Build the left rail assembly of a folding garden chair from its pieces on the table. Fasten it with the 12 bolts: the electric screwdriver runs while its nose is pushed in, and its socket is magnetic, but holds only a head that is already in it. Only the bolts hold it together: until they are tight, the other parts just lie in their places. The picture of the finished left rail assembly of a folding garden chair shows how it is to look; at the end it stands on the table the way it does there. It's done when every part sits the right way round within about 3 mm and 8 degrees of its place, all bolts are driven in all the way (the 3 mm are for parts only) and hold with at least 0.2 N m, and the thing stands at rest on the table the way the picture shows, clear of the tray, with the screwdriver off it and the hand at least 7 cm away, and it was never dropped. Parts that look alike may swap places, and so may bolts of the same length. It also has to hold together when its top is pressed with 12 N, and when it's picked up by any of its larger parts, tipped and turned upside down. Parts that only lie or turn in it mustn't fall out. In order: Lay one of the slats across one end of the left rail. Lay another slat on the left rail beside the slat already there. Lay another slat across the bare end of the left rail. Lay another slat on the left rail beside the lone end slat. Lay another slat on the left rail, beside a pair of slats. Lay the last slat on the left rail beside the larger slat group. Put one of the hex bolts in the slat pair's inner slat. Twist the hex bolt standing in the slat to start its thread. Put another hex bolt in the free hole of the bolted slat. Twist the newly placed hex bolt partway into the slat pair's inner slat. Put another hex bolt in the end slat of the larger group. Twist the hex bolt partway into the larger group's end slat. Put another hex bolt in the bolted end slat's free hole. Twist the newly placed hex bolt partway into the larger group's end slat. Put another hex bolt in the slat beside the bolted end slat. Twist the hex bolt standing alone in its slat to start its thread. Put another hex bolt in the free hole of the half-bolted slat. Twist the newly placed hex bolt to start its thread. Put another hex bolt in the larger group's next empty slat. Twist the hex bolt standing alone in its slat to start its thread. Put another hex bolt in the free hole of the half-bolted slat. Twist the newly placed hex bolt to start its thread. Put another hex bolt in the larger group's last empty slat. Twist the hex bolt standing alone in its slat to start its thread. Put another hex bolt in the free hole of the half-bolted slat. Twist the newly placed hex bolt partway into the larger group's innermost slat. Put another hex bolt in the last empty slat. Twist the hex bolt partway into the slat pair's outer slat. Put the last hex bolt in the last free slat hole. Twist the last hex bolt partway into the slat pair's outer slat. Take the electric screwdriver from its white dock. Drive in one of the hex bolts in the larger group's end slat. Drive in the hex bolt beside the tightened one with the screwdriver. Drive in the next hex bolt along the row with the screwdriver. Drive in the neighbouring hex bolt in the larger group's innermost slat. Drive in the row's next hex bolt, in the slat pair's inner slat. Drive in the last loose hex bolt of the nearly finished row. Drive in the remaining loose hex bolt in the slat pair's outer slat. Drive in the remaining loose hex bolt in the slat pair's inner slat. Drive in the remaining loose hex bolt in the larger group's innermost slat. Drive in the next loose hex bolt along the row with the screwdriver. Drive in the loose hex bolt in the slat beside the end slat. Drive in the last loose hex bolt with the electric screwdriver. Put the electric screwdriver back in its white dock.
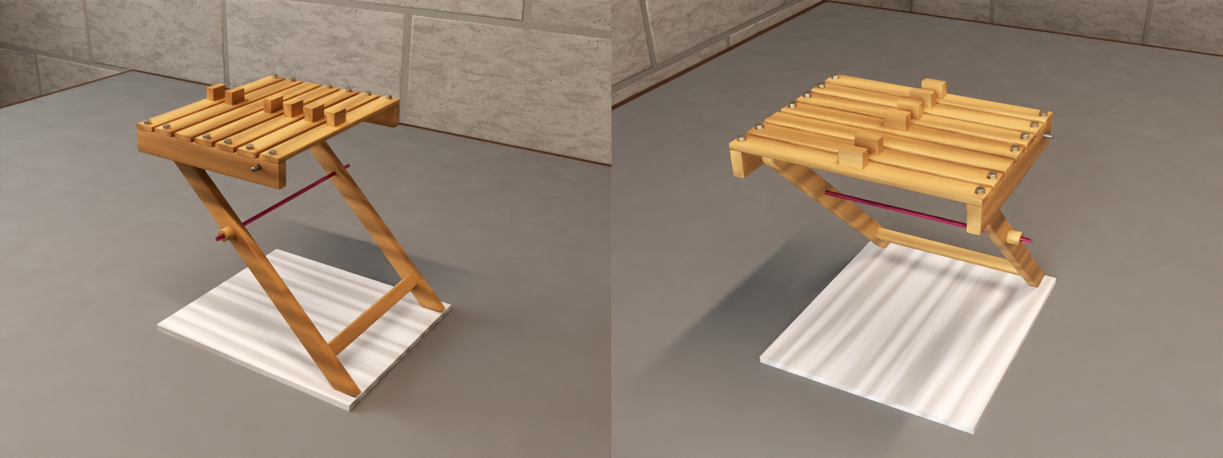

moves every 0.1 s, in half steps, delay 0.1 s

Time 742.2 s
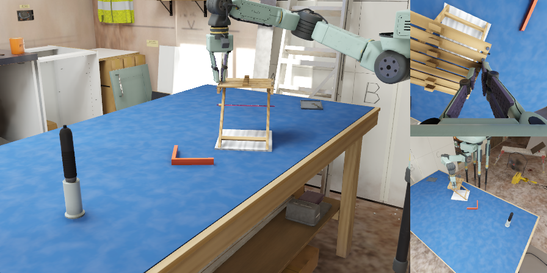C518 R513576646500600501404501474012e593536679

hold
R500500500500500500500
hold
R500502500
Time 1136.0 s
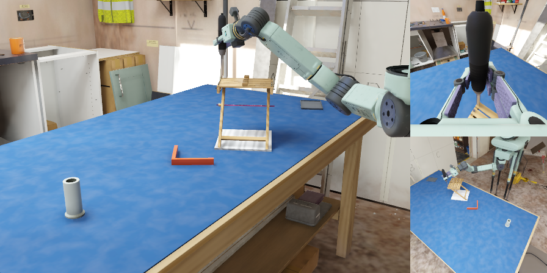C518 R515549668460534585590499543028e608582592

R500512500
R500514500
hold
hold
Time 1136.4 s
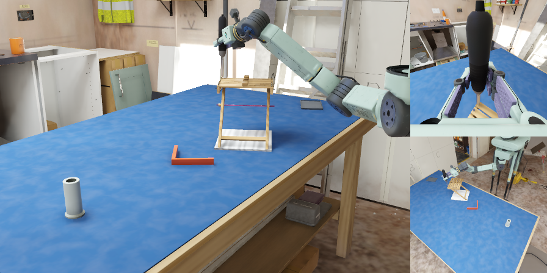C518 R515549668460533585590500543028e609583592

hold
R498512502
hold
R498510500
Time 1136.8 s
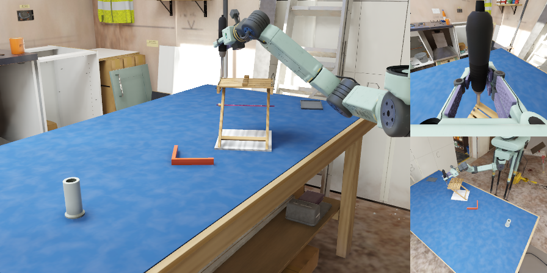C518 R515550668460533585590500543028e609583592

hold
hold
R500510500
R500512500
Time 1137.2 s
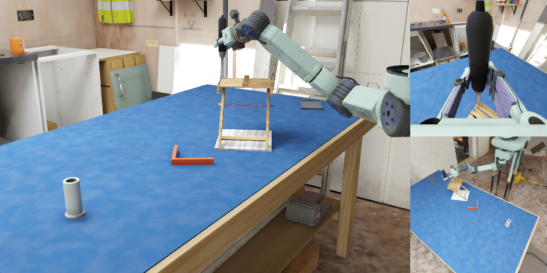C518 R515550668460533585590499543028e609583592

hold
hold
R500510500
R500512498
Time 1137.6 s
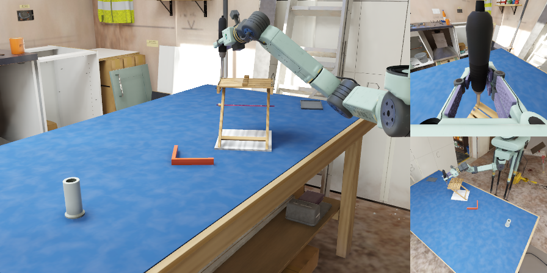C518 R515550668460533585590500543028e609584592

hold
R500512498
R502512498
hold
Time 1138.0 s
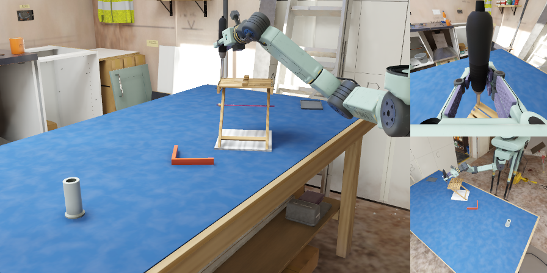C518 R515550667459532586590499543028e609585592

hold
hold
R500512498
R500514498
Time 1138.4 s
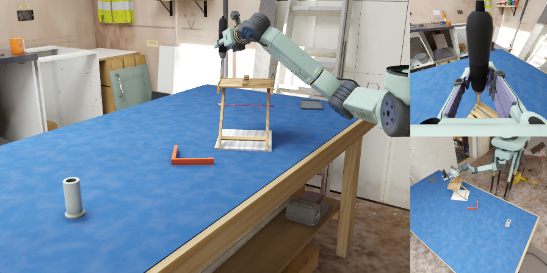C518 R516550667459532586590500543028e610585592

hold
hold
hold
hold
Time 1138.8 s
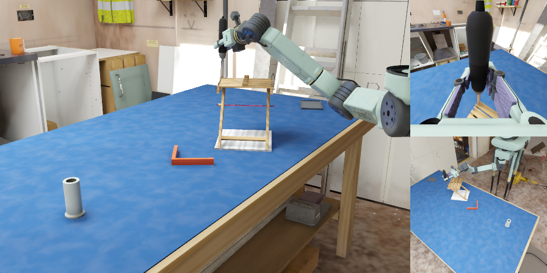C518 R515551667459531586590499543028e610585592

hold
R500512500
hold
hold
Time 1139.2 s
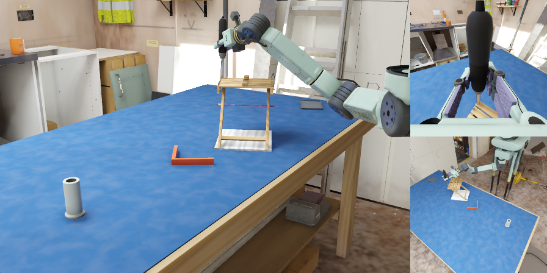C518 R515551667459532586590499543028e610585592

R500512498
hold
hold
R502512500
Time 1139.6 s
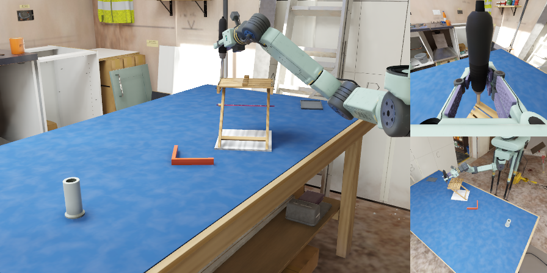C518 R515551667459532585590499544028e610585592

hold
R500514500
hold
hold
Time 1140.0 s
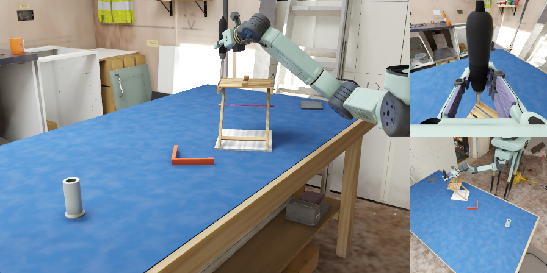C518 R516551667459532586590500543028e610585592

hold
hold
hold
hold
Re490512496
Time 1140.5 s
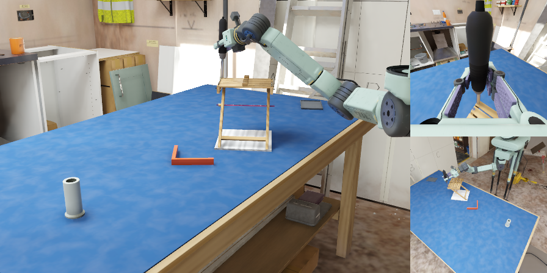C518 R515551667459532586590500543028e610585592

hold
hold
hold
hold
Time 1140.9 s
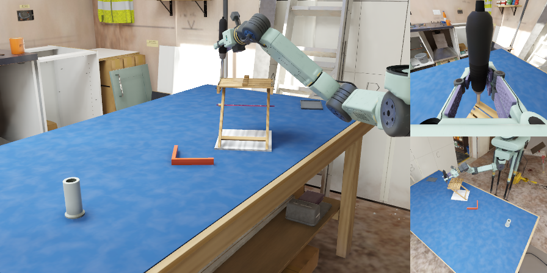C518 R516551667459532586590500543028e608587592

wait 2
R500510502494500498500
R498502508490500498500
R498498516486500498500
R500502520480500500500
R502508524478500502500
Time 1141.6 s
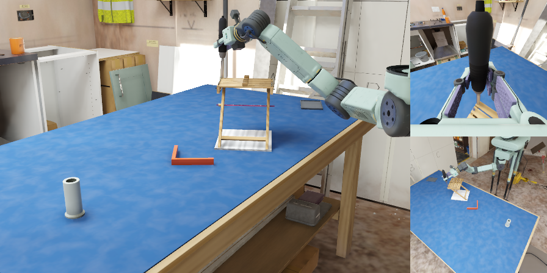C518 R515550669459538583590502543028e606582592

R502508528474500502500
R502508530472500502500
R504508530472500504500
R504508528474500504500
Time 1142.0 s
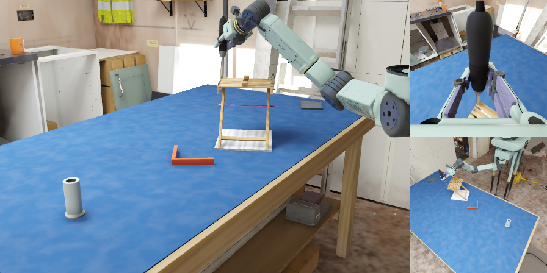C518 R516551675458552574590512542028e601574592

R502506524476502504500
R502504518482502502500
R502496510
R500490502
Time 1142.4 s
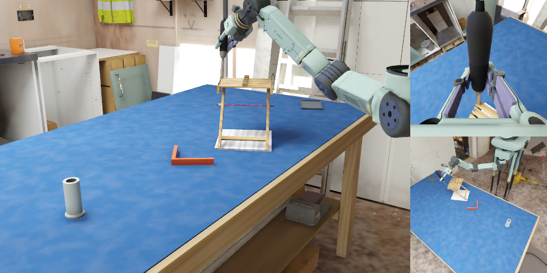C518 R517553680457562566590520539028e598568591

R500484500
R500484496502500500500
R498480484510500498500
R496480472520500498500
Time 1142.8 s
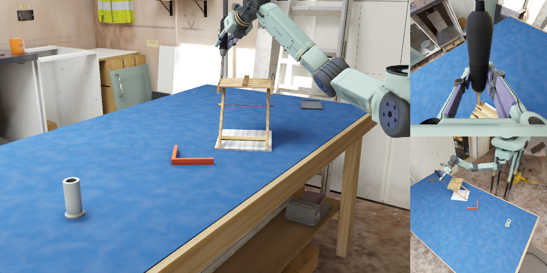C518 R517550679457562566590520539028e598567591

R494482460528500496500
R492482452532500496500
R490480450534500494500
R490482452532500494500
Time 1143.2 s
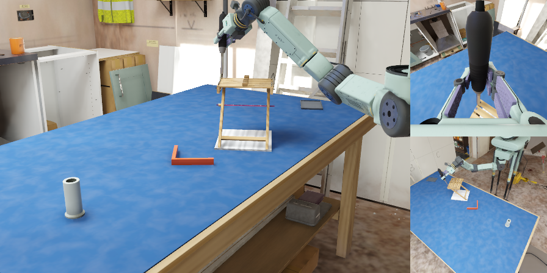C518 R515546671459547578590509542028e603575592

R492486462526500496500
R496490474518500498500
hold
hold
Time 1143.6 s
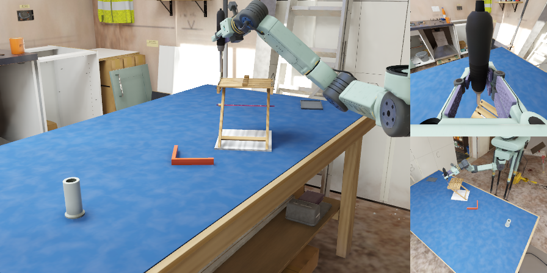C518 R514544664460535585590499543028e606579592

R500498500
hold
Re532460506
hold
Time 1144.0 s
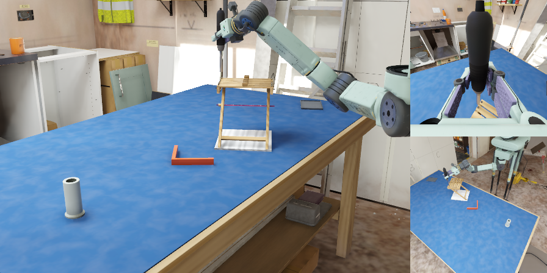C518 R514544664460535585590499543028e606579592

hold
hold
hold
hold
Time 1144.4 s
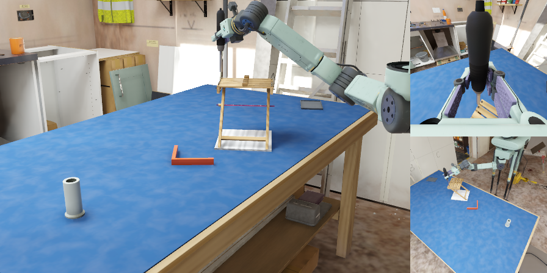C518 R514544664460535585590499543028e610574593

hold
hold
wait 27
R500502498
R500506498
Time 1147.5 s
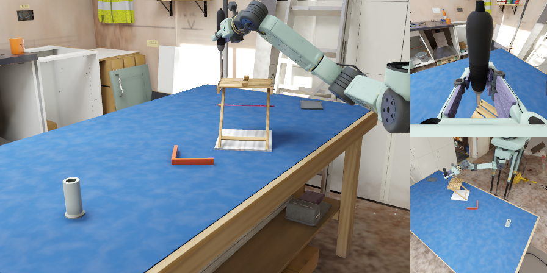C518 R514544664460535585590499543028e610574593

R502508498
R502510496
R502512496
R502512496
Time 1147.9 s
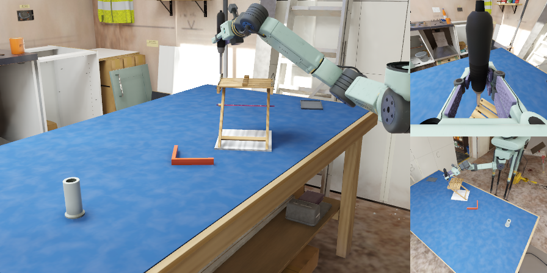C518 R514546663460535585590499543028e611575593

R502510498
R500508498
R500508500
R500508500
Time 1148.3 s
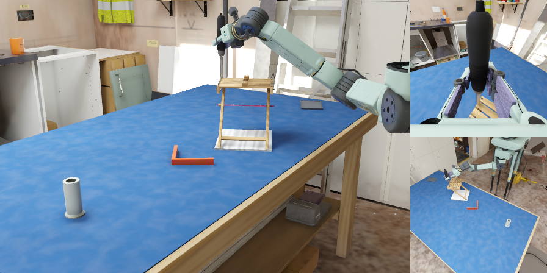C518 R514548663460535585590499543028e611577593

R500510500
R500514500
hold
hold
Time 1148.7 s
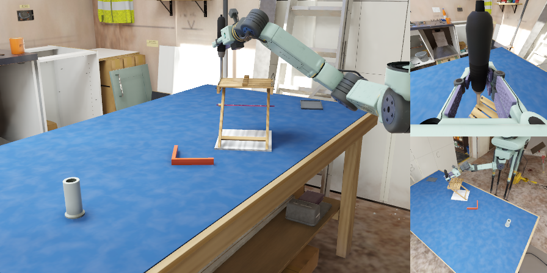C518 R514549663460534585590499543028e612579593

R498510500
hold
R498512502
hold
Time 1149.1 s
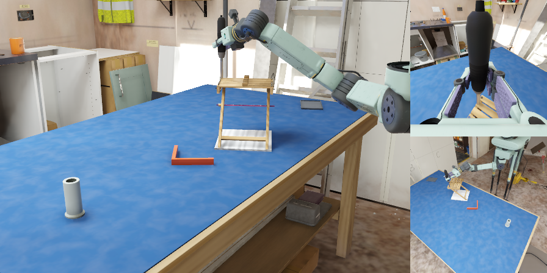C518 R514550662460534585591499543028e612579593

hold
R498510502
hold
R498512502
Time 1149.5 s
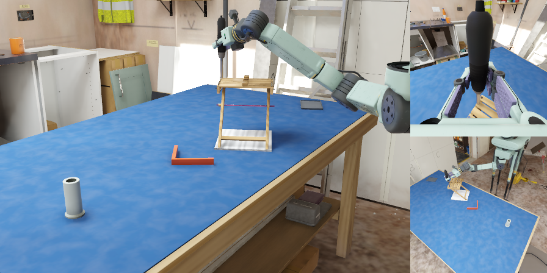C518 R514550663460534585590499543028e612579593

hold
R500510500
R500510500
R500512500
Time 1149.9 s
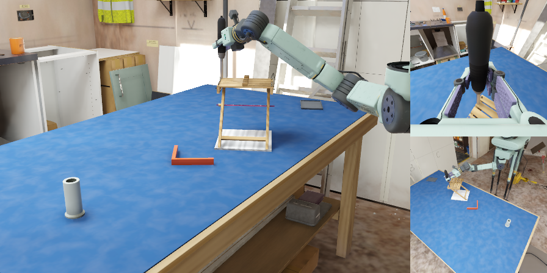C518 R514550662460534585590499543028e612579593

R500512500
R500512500
R500512500
R502512498
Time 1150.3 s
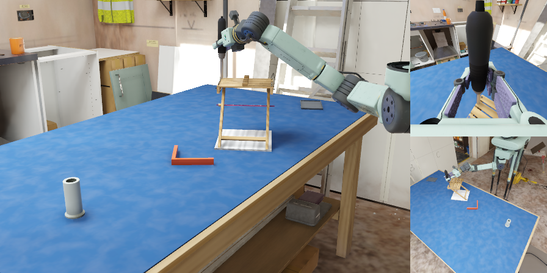C518 R515550662460533585590499543028e613580593

hold
hold
R500512500
hold
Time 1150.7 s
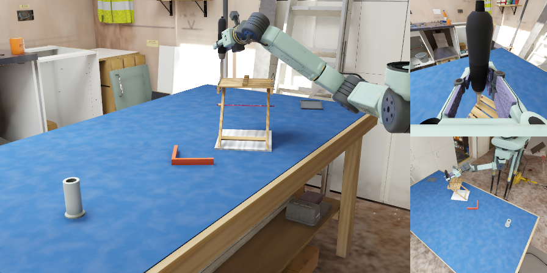C518 R515551662460532586590499543028e613580593

R500512500
hold
R500514500
hold
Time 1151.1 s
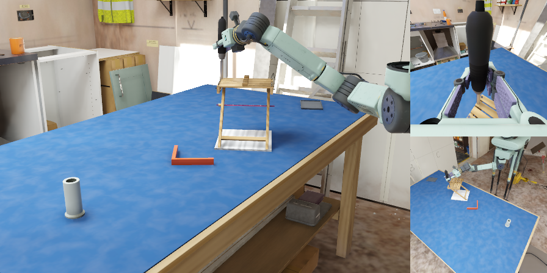C518 R515551662460533586590500543028e613580593

R500512500
hold
hold
R500512500
